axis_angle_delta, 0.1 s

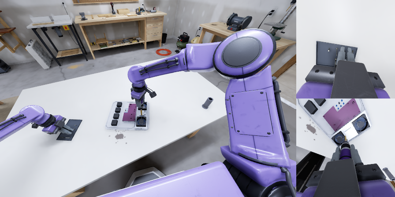R 501 -56 180, 0 0 -100, 78 -63 0, 32. L 487 415 41, -7 -26 -96, -96 28 0, 9. Base. Camera 127 -17 653, 64 -15 -75, -22 -97 0

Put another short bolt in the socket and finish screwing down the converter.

right position: 0.0 0.0 -0.2; gripper: 0.0
left position: 0.0 0.0 0.0; gripper: 0.9
